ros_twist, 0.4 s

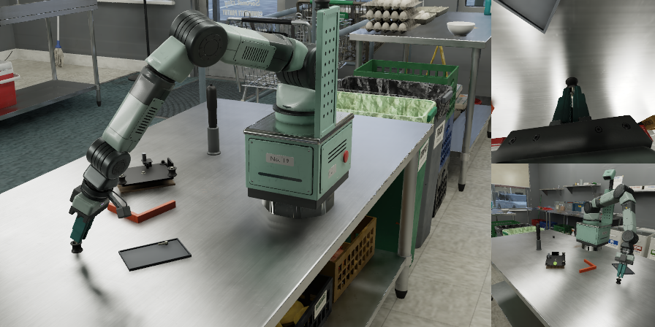R 352 478 45, 43 9 -90, -17 99 1, 8. Camera -629 1469 713, 44 -83 -35, -88 -47 -2

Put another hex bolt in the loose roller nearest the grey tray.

twist: {linear: {x: 0.002, y: 0.000, z: -0.009}, angular: {x: 0.00, y: 0.00, z: 0.00}}
gripper: {position: 0.007}
